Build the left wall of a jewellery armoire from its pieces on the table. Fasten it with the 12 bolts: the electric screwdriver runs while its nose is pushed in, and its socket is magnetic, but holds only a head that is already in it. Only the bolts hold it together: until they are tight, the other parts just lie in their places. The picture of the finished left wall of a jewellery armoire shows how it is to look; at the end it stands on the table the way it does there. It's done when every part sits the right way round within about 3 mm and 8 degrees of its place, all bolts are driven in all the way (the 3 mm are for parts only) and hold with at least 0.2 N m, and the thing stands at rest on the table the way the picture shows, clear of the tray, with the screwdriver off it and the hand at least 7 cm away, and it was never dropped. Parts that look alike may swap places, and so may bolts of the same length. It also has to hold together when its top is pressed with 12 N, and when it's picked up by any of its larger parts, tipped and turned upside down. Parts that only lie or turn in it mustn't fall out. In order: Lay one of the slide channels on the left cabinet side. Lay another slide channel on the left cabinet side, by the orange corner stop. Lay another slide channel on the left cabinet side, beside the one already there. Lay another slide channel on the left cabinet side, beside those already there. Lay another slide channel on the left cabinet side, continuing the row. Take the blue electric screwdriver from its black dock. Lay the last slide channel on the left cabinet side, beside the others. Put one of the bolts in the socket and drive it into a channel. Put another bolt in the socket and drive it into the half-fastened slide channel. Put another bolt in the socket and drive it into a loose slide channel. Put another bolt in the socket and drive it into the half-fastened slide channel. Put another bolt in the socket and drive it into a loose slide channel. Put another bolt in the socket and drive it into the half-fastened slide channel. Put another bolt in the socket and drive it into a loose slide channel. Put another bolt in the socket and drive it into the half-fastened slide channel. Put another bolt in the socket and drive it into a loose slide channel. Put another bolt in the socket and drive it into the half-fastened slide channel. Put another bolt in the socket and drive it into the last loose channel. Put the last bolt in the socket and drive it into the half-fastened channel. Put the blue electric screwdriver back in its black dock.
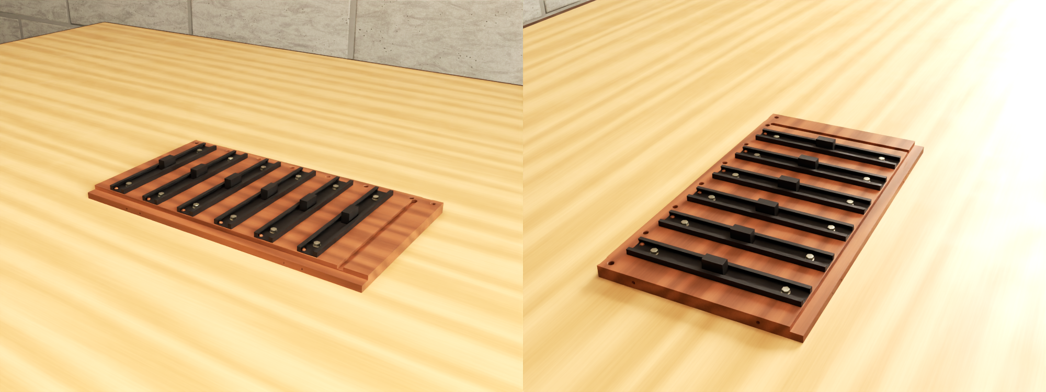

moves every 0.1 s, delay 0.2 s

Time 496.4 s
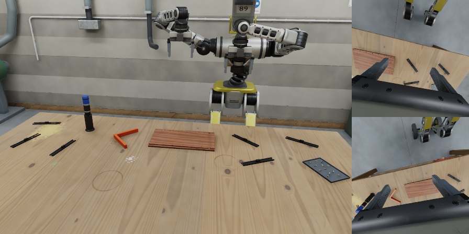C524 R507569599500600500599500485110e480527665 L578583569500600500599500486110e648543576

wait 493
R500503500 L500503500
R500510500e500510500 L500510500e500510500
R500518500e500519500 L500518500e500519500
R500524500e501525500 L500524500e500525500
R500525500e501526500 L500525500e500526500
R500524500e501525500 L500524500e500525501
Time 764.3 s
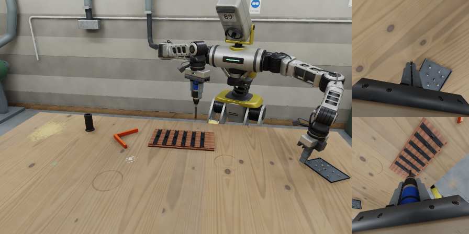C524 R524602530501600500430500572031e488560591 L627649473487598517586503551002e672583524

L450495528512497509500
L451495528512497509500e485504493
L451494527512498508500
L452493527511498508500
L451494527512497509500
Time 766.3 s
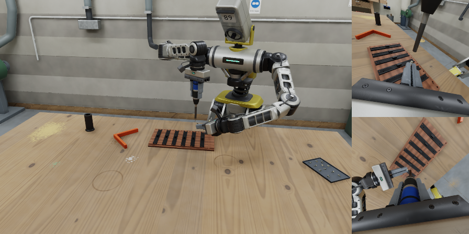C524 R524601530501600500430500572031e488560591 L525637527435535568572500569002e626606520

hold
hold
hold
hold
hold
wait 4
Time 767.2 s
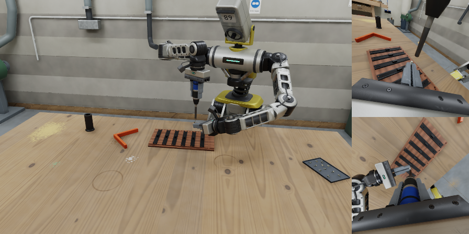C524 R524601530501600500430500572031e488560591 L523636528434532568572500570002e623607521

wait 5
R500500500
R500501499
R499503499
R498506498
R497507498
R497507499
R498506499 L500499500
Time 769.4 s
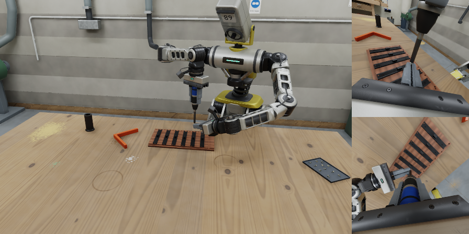C524 R523608529501600500430501571031e487564591 L523637528434533568572499570002e623607521

L498497502509500509500
L498497502511500510500
L497496503512500511500
L498496503511500511500
L498497503509500508500
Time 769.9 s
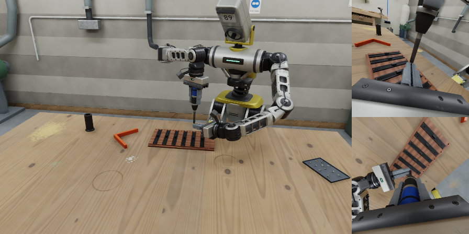C524 R522608529500600501430499572031e488564591 L523637529431517571572500570002e622612524

R501503499 L499497502506500505500
R501501500
R501499500
R501498500
R501498499 L499498501
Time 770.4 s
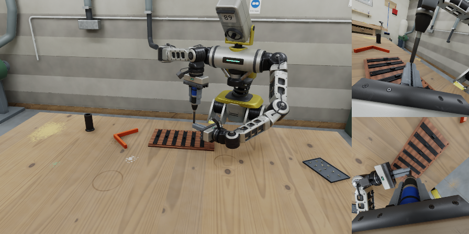C524 R522608529500600501430499572031e488564590 L522637529430503572572500570002e619616528

hold
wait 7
R502499500
R502496500
R503492501
R504489502499500499500
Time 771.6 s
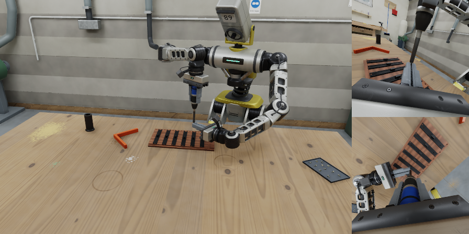C524 R522607529500600501430499572031e488563591 L522636529430502572572500570002e619616528

R503489503
R503492502
hold
hold
hold
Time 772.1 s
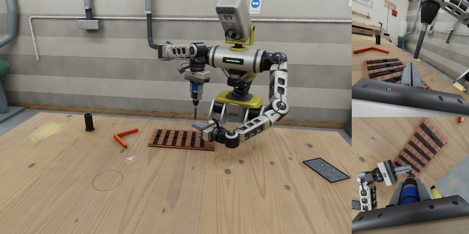C524 R524603530500600500430500572031e488561591 L522636529430502572572500570002e619616528

hold
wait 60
R500498501
R499497502
R499497503
hold
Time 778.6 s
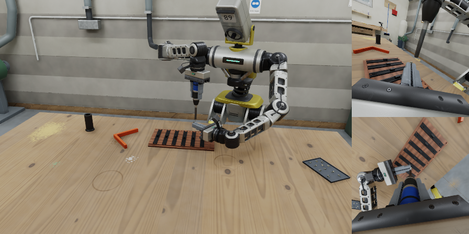C524 R524602530500600500430500572031e488561591 L522636529430502572572500570002e619616528

R500499502
R500499501
hold
hold
hold
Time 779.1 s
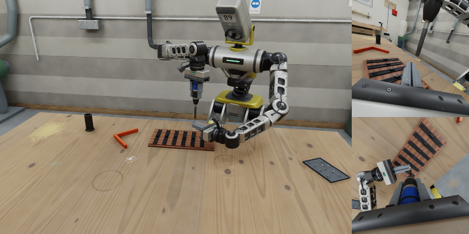C524 R524602531500600500430500572031e487561592 L522636529430502572572500570002e619616528

hold
hold
hold
hold
hold
hold
hold
hold
hold
hold
hold
hold
hold
hold
hold
hold
hold
hold
hold
hold
hold
hold
hold
hold
hold
hold
hold
hold
hold
hold
R501499501
R501500501
R501500501
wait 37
R501499501
hold
R501499501
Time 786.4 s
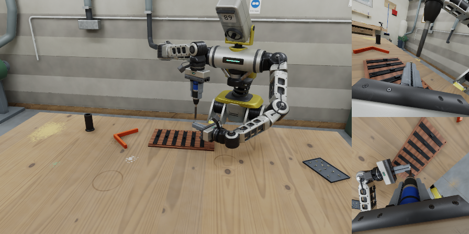C524 R524602531500600500430500572031e487561592 L522636529430502572572500570002e619616528

hold
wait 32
R501499501
hold
hold
hold
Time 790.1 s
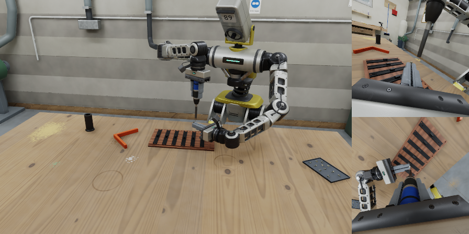C524 R524602532500600500430500572031e487561592 L522636529430502572572500570002e619616528

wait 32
R501499501
hold
R501499501
hold
hold
hold
hold
hold
hold
hold
L502500499499500500500
L507501497498500498500
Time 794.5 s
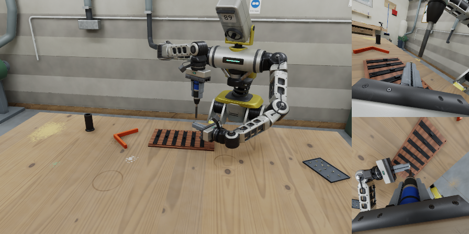C524 R525602532500600500430500572031e487561592 L522636529430502572572500570002e619616528

L516502492496500496500
L527504485493499493500
L536506480491499491500
L542507477489500489500e535481486
L545507476488500488500
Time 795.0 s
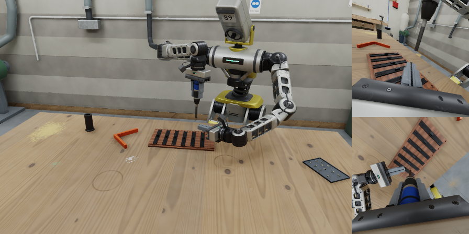C524 R525602532500600500430500572031e487561592 L530637525430513570571500570002e626614525

L546507476488500488500
L546508476489500488500
L546507475489500488500
L547507475488500487500
L548506475488500487500
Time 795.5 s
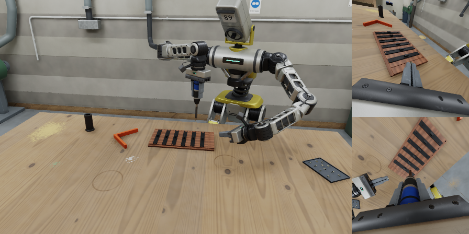C524 R525602532500600500430500572031e487561592 L555641512436542564570499571002e644605520

L548506474488500488500
L547507474488500488500e522480501
L547506474488499488500
L548506474488499488500
L549506474488500488500
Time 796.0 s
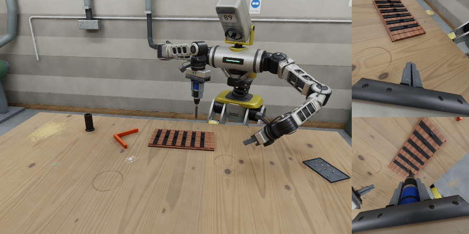C524 R525602532500600500430500572031e487561592 L580645499448568551569499572002e658595520

L548505474488500487500
L548505474489499487500
L548505473488499488500
L549505473488500488500
L549505473488500487500
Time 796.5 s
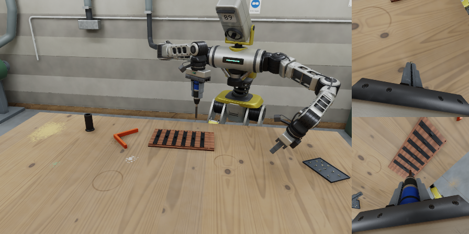C524 R525602532500600500430500572031e487561592 L606647485465587534568498573002e668588522

L548505473488499487500
L549505473488499488500
L548505473488500488500
L548504474488500488500
L544505476489500489500
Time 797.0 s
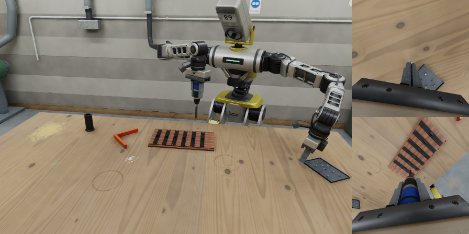C524 R525602532500600500430500572031e487561592 L632650471486598514567499574002e674584525

L538507480490499490500
L528509486493499492500
L516510492496500496500
L507509496498500498500e499499499
L502508499
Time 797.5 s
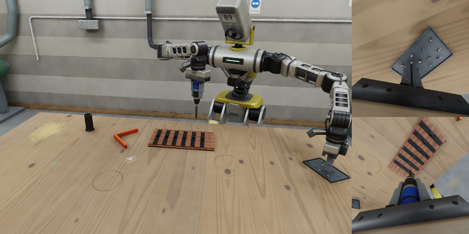C524 R525602532500600500430500572031e487561592 L652653461504600498566499575002e677583527

L500505499
hold
L499503500
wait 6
L500503500500500500514
L500503500500500500507
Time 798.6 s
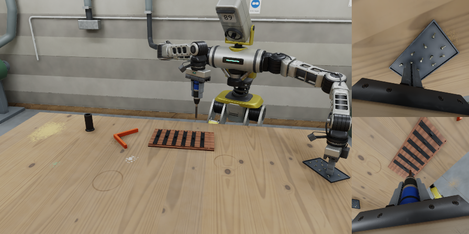C524 R525602532500600500430500572031e487561592 L653656460505600496566500575002e676584527

hold
hold
hold
hold
hold
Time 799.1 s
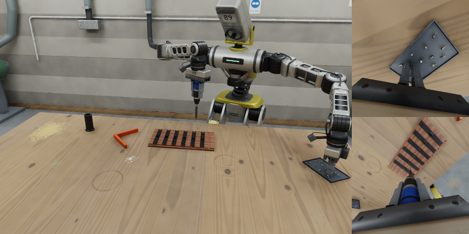C524 R525602532500600500430500572031e487561592 L653657460505600496566500575007e676584527

L499497500
L499494500
L500491500
L501491500
L501494500
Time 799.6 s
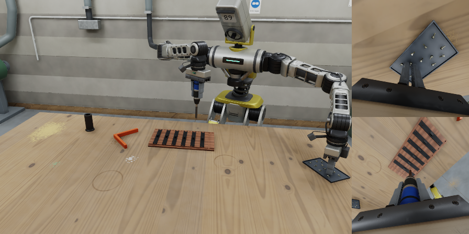C524 R525602532500600500430500572031e487561592 L653655460505600496567500575008e677583527

hold
hold
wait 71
L500502499
L501504498500499500500
L501506498
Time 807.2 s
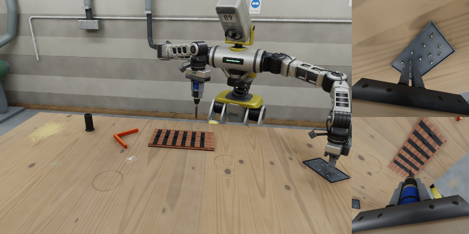C524 R525602532500600500430500572031e487561592 L653653460505600496566500575008e677583527

L501507498500499500500
L501506499
L500505500
L500503500
L500502500
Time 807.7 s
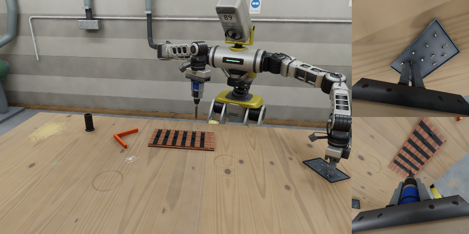C524 R525602532500600500430500572031e487561592 L654656459505600496565500576008e676584526

hold
L500501500500500500497
hold
hold
L501501500500500500497
hold
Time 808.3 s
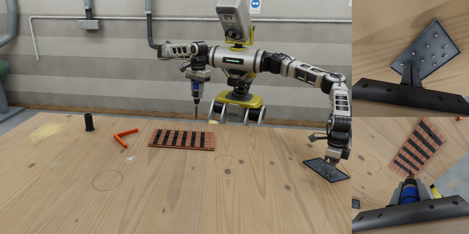C524 R525602532500600500430500572031e487561592 L653657459505600496565500576002e676584526

hold
hold
hold
hold
hold
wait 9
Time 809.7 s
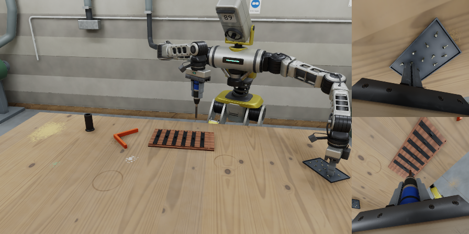C524 R525602532500600500430500572031e487561592 L653657459504600496565500576002e676584526

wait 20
R499499496 L500498500
R497499492 L499494501
R497500493 L492489505502500502500
L483486510504500504500
L470487516506500506500
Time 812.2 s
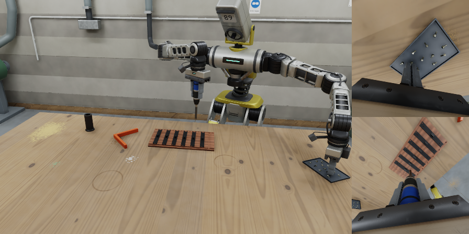C524 R524602530500600500430500572031e488561591 L653655459505600497565500576002e676584526

R500499500 L461491522508501508500
L454493525509501510500
L452495527510501510500
L451496528510501510500
L450496528510500511500
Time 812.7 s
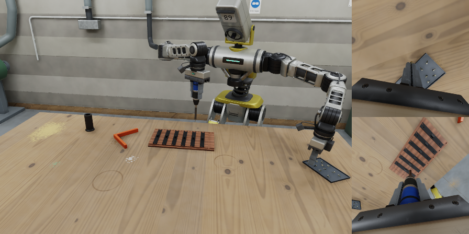C524 R524602530500600500430500572031e488561591 L634650470491599509566499575002e675583526

L450495527510500511500
L450495526510501511500e487503493
L451495526510501510500
L451494526510501510500
L451494527510501510500
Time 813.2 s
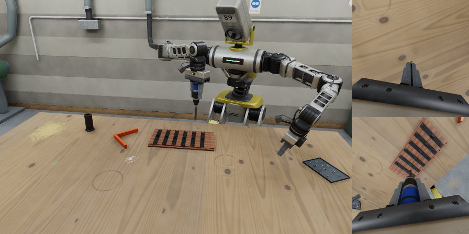C524 R524602530500600500430500572031e488561591 L608648484473592527567498574002e670585523

L451494527510501511500
L451494527510501511500
L451493526510500511500
L452493526510500510500
L452493526510501510500
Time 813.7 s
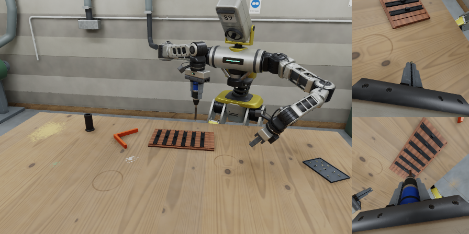C524 R524602530500600500430500572031e488561591 L581644498457579543569498572002e661590520

L452494526510501511500
L451494526509500511500e474512498
L452493526509500510500
L452493526510501510500
L452493526510501511500
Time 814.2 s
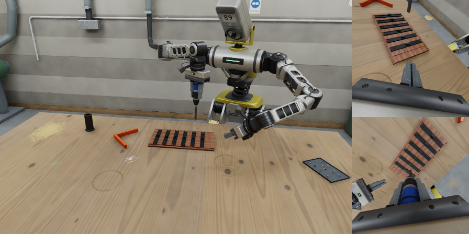C524 R524602530500600500430500572031e488561591 L555641511444561556570499571002e648597518

L452493526509500511500
L455493524509500509500
L460494521508500508500
L471495515506500507500
L482497510504500504500
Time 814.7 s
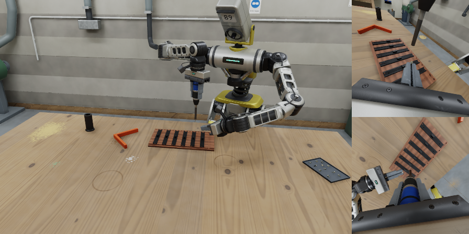C524 R524602530500600500430500572031e488561591 L530637524436539566572499570002e631606520

L492499505502500502500
L497499502
hold
hold
hold
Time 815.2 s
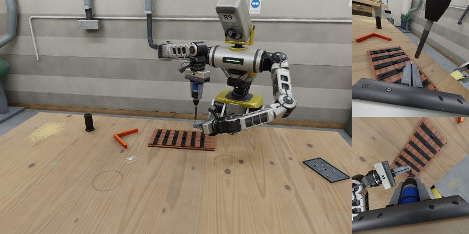C524 R524602530500600500430500572031e488561591 L523636528434532568572500570002e623609522

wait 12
R499500499
R499501499
R498504498
R498505497
R498505497
R498505498
